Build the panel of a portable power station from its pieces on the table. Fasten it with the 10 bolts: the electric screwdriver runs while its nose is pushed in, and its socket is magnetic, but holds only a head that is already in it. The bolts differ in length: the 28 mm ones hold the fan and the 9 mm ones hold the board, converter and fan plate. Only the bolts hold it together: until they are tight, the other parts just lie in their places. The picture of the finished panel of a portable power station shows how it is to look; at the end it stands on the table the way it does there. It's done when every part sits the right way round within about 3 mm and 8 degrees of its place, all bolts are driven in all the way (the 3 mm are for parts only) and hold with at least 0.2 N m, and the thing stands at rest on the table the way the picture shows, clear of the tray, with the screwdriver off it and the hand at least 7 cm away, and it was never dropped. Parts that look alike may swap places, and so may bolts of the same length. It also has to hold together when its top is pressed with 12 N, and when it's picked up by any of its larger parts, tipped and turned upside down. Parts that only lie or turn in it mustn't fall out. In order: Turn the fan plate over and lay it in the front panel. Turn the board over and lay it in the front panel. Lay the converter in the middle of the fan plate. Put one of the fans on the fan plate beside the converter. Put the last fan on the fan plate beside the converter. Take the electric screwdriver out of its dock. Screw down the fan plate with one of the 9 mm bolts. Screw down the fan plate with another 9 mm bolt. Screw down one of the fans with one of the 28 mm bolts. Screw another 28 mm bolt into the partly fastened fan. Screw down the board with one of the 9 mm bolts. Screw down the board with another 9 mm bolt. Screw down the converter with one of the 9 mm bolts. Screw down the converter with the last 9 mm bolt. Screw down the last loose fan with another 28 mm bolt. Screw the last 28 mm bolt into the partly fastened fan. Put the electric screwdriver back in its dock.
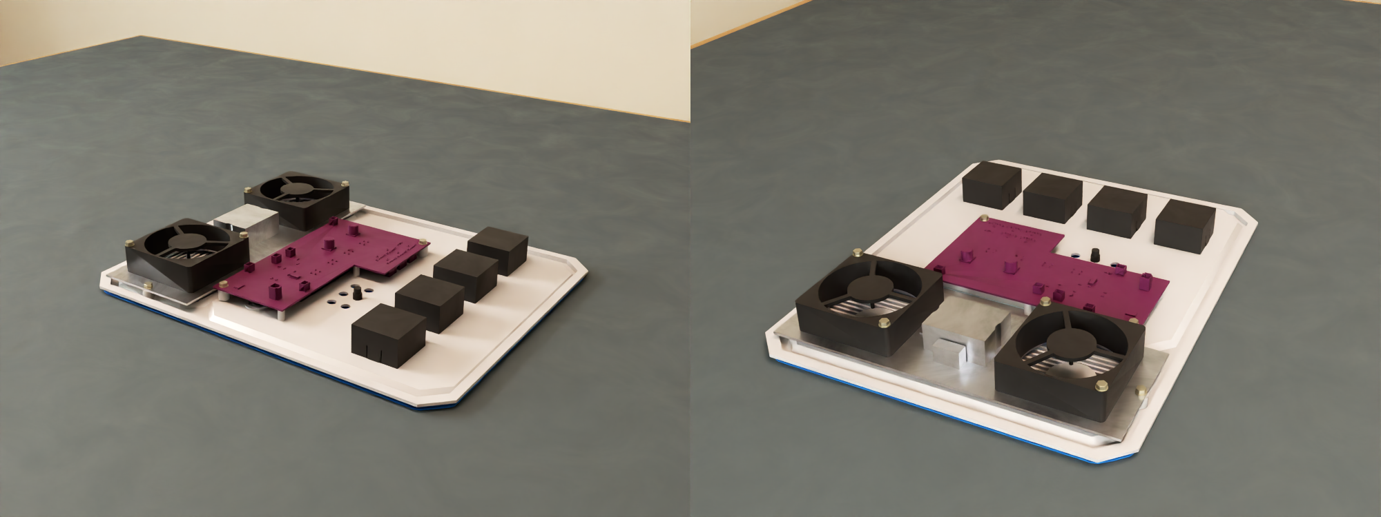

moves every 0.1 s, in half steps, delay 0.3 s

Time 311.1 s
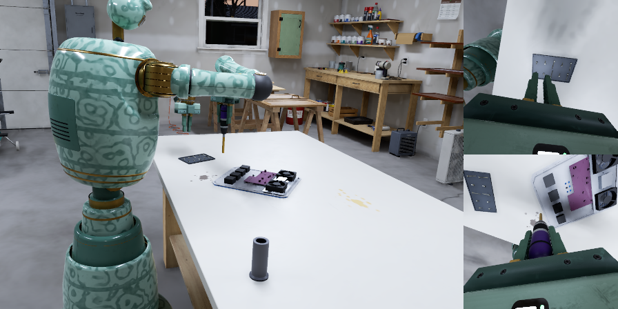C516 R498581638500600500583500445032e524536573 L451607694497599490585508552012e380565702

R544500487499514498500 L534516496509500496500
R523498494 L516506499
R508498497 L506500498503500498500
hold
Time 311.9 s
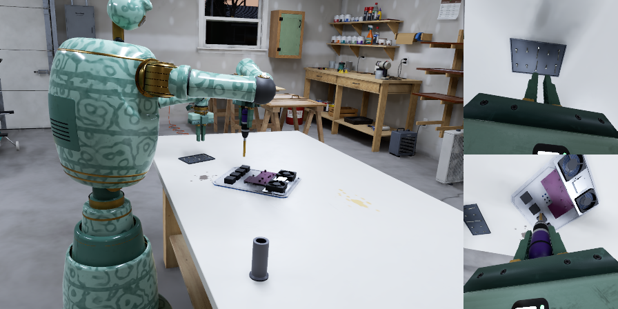C516 R516583632501600500571499430032e525537562 L466615692499600500584500554012e395570691

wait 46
L498500501500492500500
L498502501498480501500
L500506500498460501500
L502512499497438502500
L503514501495422503500
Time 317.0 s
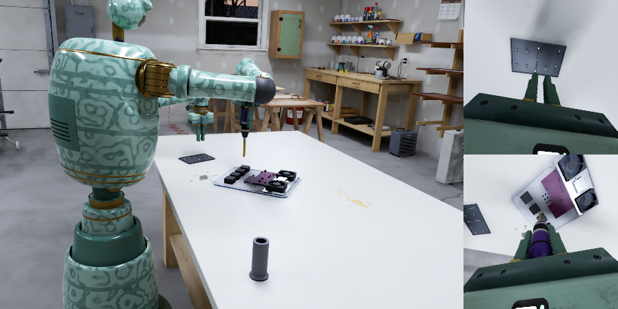C516 R516583633501600500571499430032e525537562 L466615692499600500582501557012e394570691

L501514502496414505500
L501514502499412506500
L501514502499410506500e505504494
L501514502499412506500
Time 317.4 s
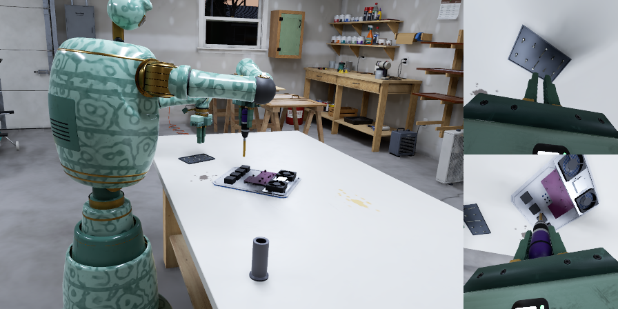C516 R516583633501600500571499430032e525537562 L467618692498600497552504585012e395570691

L500514500502412506500
L499514503502412506500
L499514503503410505500
L499514503503410505500
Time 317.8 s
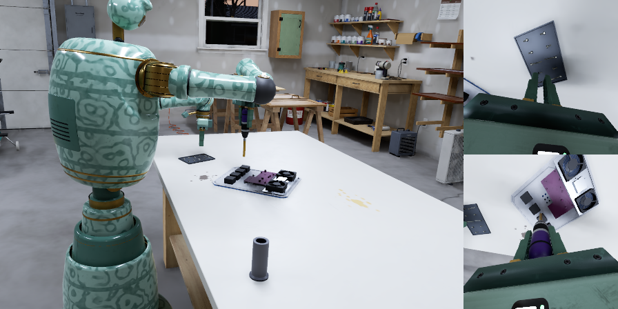C516 R516583633501600500571499430032e525537562 L467622693496600494480505598012e397570690

L501514502503408505500
L502514503505408504500
L505514504507408503500
L504514502506410501500
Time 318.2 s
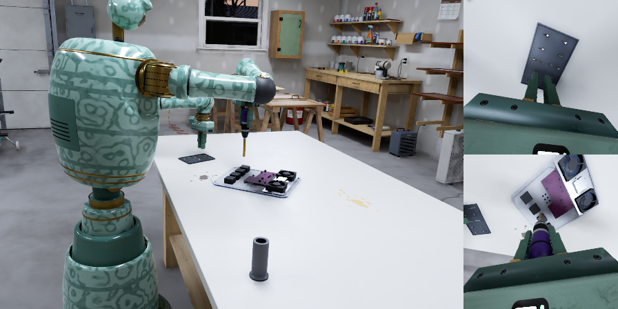C516 R516583633501600500571499430032e525537562 L467625693496600493423501564012e397570690

L502514503506412501500
L502514503506414501500
L502512503506418498500
L504508502505434497500
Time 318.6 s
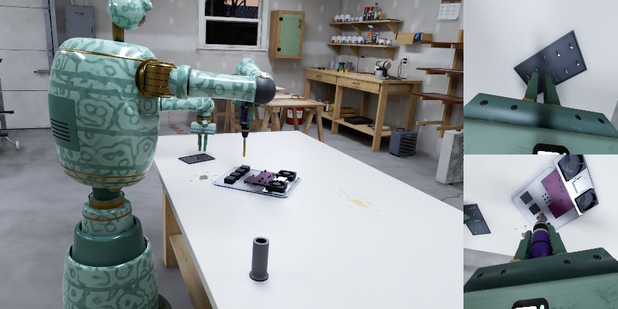C516 R516583633501600500571499430032e525537562 L468628694498600495400498509012e398570689

L501504502503456498500
L500502500502476499500
L498500501503490501500
hold
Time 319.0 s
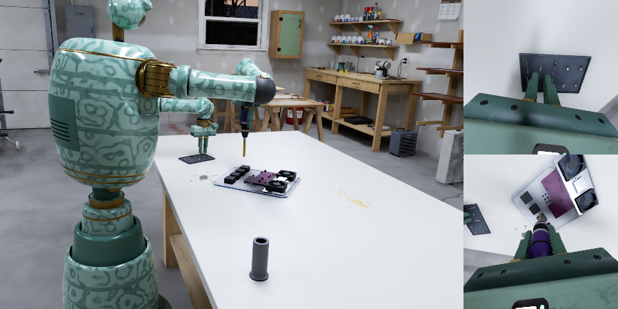C516 R516583633501600500571499430032e525537562 L469631695500600498412499452012e397571689

hold
hold
hold
hold
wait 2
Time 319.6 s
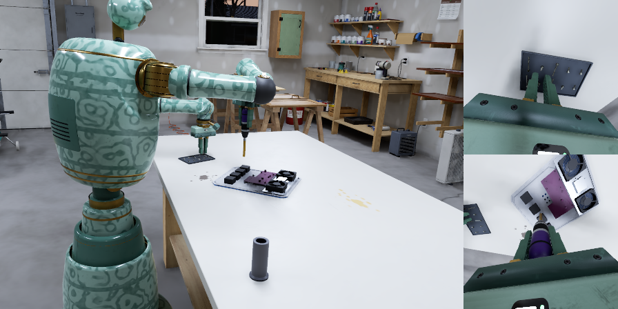C516 R516583633501600500571499430032e525537562 L469631695500600500418500442012e397571688

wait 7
L499500498
L501506497499502498500
L501512497499504498500
L502518499500506500500
L502520499502506499500
L501518497
L499512498
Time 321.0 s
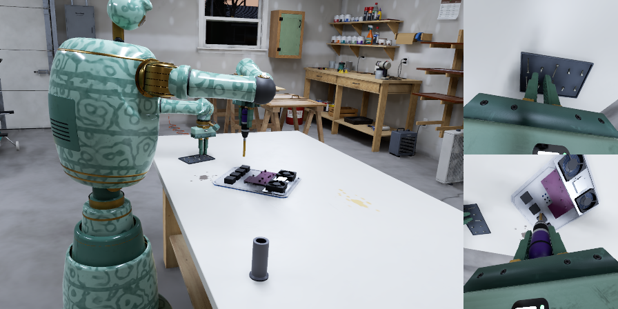C516 R516583633501600500571499430032e525537562 L469633695501600499418500443012e397572688

L498508501
L498506501
L499502498
hold
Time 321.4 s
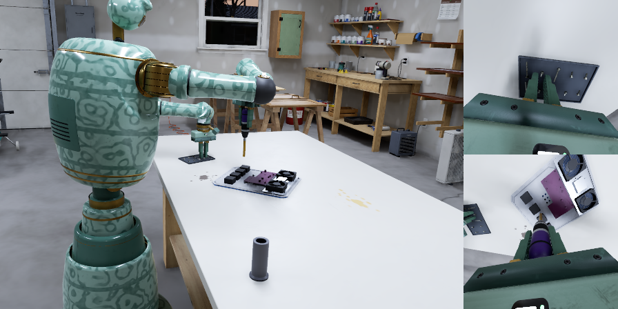C516 R516583633501600500571499430032e525537562 L470636695501600500416501446012e398573687

hold
hold
Le500510490
hold
hold
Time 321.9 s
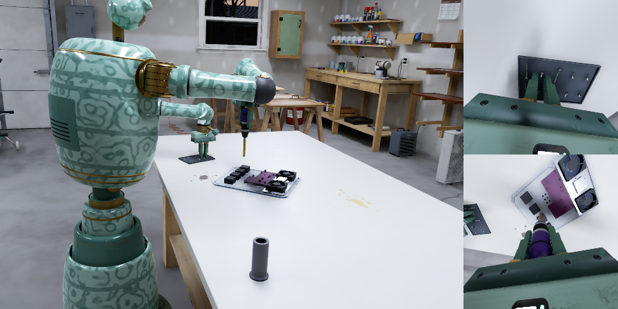C516 R516583633501600500571499430032e525537562 L470637695501600500416501446012e398573686

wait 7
L500500500500500500488
R498494504503500505500
R493494512510500510500
R489492522517500522500
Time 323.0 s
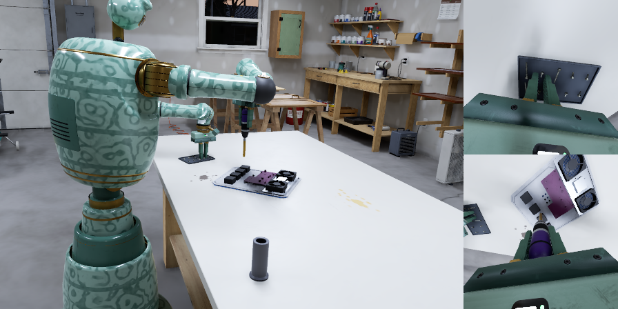C516 R516583633501600500571499430032e525537562 L470637695501600500416501446012e398575685

R481488532526500531500
R477484537534500535500
R477484540536502536500
R482484534532502529500 L499494498
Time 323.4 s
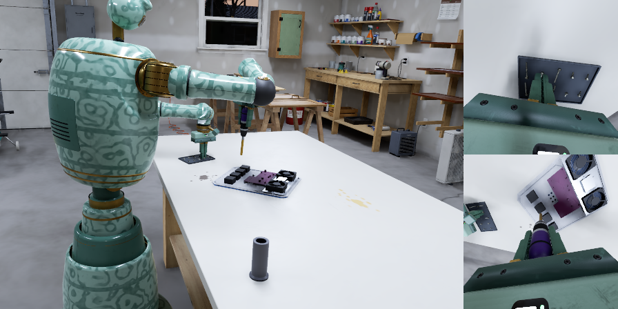C516 R515582635492599507571510430032e525539561 L470637695501600500416501446002e398575685

R488486525525502519500 L499486498
R492490513515502511500 L495476493499500498500
L493464486496500498500
R497496499 L482458471491500494500
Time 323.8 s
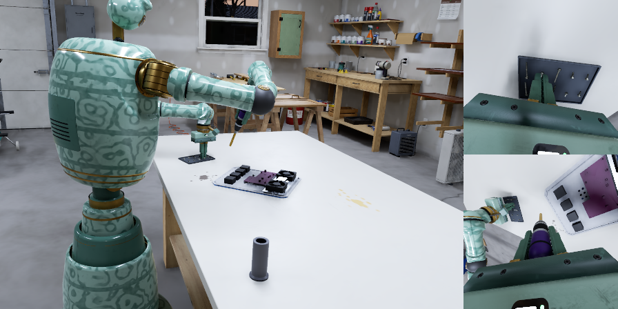C516 R511579643469590530564543436032e524546557 L470637695501600500416501446002e398575685

L470456453487502492500
L459456436482502488500
L455452424478500486500
L464452418474500484500
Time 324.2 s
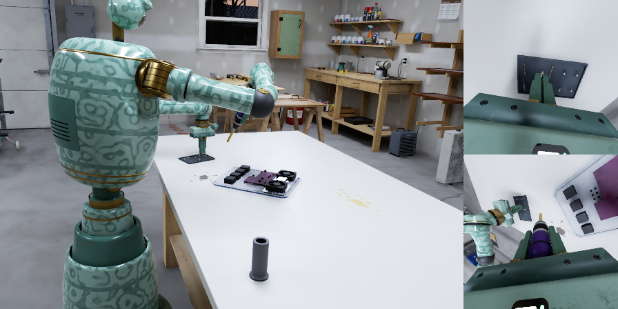C516 R510579645465586536561550439032e524547556 L468630691504600497416502446002e394575688

L476454415469500480500e449502521
L498458416464496476500e463502513
L523466424460492474500
L551478441461490475500
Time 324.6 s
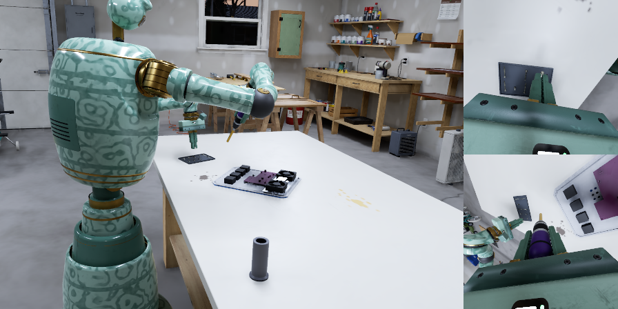C516 R510578645465586536561550439032e524547556 L460620676515597483416503446002e381578693

L576492462466488475500
R499500498 L591504484471486479500
L595512501476484483500
R497506502 L590518511483484485500
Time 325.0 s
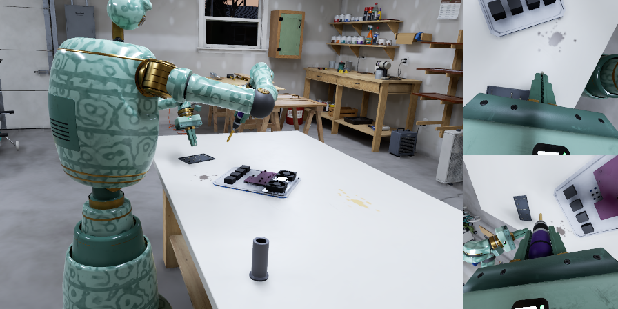C516 R510578645465587536561550439032e524547556 L464613661533585460419503441002e376581692

R492514506 L581522515487486487500
R488520508 L560518513490490492500
R488524511 L537510508495492496500
R488520508 L519504504
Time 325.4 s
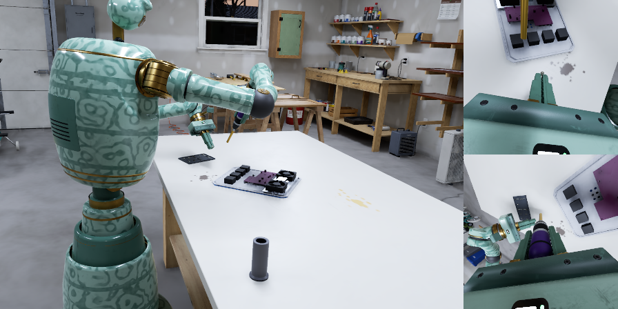C516 R510579645465587536561550439032e524548556 L484615660547572449426500433002e386585684

R493512505 L507502500501498497500
R497506502
hold
L498496501
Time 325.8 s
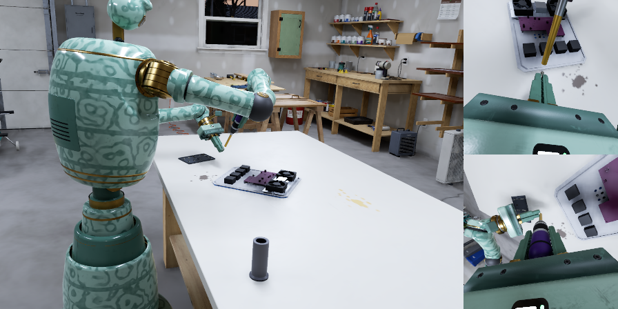C516 R507585647465587536561550439032e523551557 L493618662552567448430499429002e393584679

hold
hold
L499500498
hold
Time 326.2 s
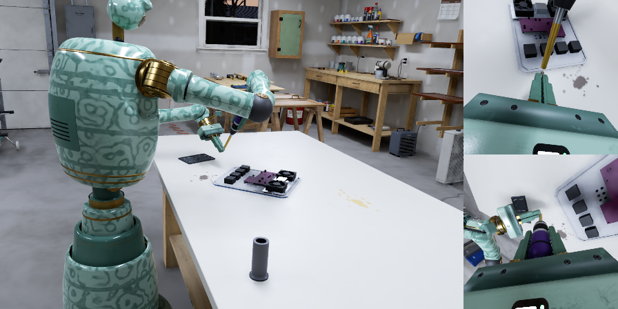C516 R507586648465587536561550439032e523551558 L493618662553567448430500429002e393585679

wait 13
R497498499
R496498501
R496500501
R495500503
R495500503
R497502502
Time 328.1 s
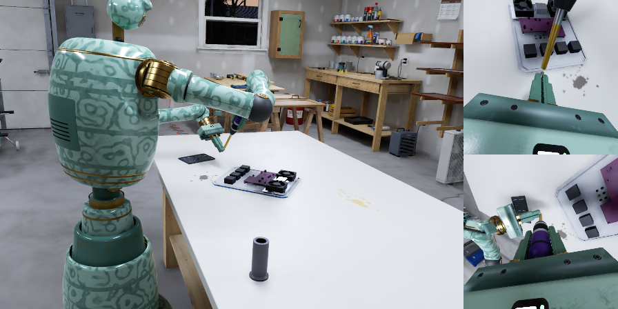C516 R507586648465587536561550439032e523551558 L493618662553567448430500429002e393585679

R496504501
R496504501
R495506503
R495508503
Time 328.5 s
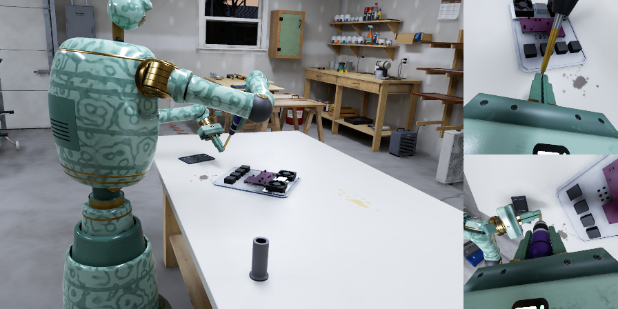C516 R506587649465587536561550439032e523552558 L493618662553567448430500429002e393585679

R495508503
R495508503
R494508502
hold
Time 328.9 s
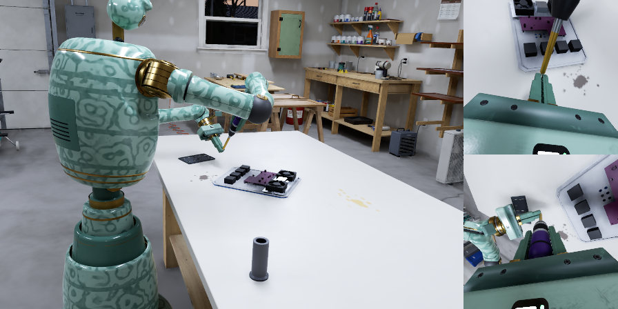C516 R506588649465587536561550439032e523553559 L493618662553567448430500429002e393585679

hold
hold
R499500498
R499498498
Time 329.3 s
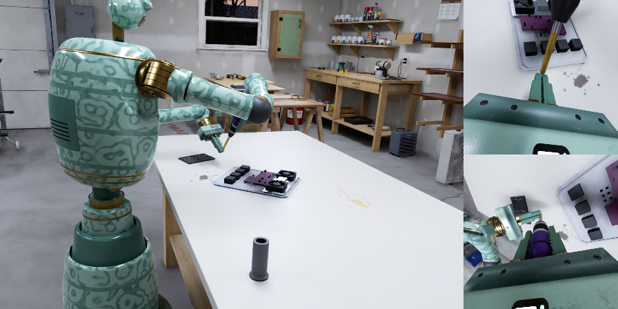C516 R505589650465587536561550439032e523553559 L493619662552568449430500429001e393585679

R499498498
R499498498
R499498498
hold
